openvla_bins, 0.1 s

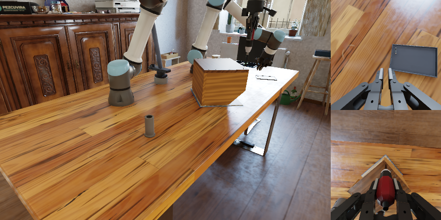R 418 -370 1039, 0 90 43, -59 35 -73, 30. L 714 -323 1604, -10 60 80, 98 20 -2, 10. Camera 489, 1 -90 -43

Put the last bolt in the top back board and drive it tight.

128 128 128 128 128 128 60 134 130 140 133 127 120 30
